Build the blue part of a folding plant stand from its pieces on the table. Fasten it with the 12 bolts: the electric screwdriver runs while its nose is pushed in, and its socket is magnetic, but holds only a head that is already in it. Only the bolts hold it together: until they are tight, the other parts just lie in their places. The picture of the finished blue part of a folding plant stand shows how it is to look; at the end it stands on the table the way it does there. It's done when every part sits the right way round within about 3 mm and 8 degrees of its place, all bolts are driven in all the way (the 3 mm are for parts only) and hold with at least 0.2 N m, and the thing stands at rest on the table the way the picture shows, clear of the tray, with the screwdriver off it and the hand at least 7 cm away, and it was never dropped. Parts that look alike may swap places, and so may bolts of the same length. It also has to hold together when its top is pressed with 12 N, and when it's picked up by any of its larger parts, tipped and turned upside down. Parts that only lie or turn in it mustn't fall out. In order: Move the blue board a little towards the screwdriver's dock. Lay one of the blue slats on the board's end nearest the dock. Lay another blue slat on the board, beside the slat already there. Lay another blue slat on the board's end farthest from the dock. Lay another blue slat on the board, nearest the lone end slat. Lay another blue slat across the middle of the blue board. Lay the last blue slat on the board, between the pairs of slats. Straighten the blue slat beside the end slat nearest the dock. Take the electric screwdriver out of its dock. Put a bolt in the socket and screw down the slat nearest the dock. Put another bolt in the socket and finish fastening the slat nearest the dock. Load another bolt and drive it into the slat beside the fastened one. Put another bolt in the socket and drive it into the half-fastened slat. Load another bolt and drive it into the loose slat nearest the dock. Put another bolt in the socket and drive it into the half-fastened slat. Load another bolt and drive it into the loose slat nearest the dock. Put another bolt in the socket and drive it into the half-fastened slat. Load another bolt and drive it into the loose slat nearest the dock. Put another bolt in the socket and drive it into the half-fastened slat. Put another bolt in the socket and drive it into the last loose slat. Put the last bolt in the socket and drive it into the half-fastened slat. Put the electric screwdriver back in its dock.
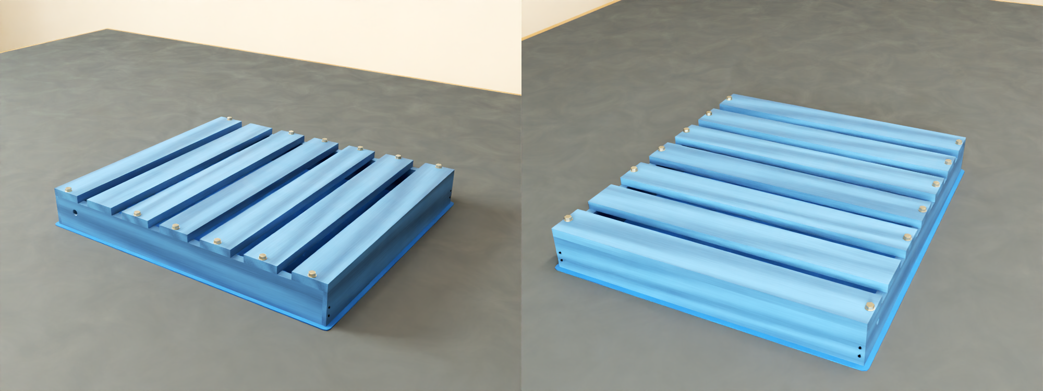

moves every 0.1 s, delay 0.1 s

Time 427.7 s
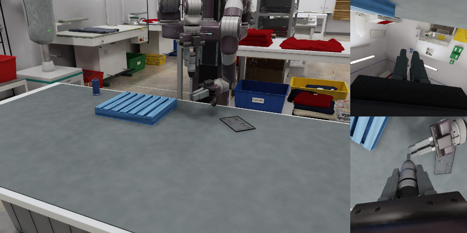C523 R516568557499600500592501539033e505469612 L517605558420514441560501420012e559531572

R487488505500494500500 L512501503506496498500
R479490508500490500500 L514502501511494498500
R469492512500486500500 L517505498515491497500
R461494516501484500500 L520507496518488496500
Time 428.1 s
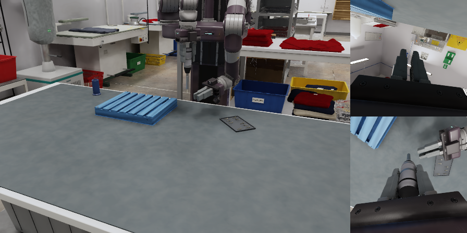C523 R509564559500600500587500550033e499464615 L524606558425525438565509425012e562527571

R459498522501485500500 L521507496520486497500
R460501527500486501500 L521507495521485497500
R464504533500488501500 L521507495521484498500
R468507538501492500500 L520506495520483499500
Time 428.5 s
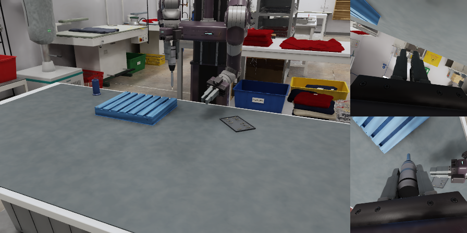C523 R491565569500600500573500568033e490458620 L533610556440547435580526446012e563518568

R469509540501494500500 L520506495519482499500
R470509541500494501500 L520506496519481499500
R470508541500494501500 L520506496518480500500
R470508542501495500500 L520505496517479501500
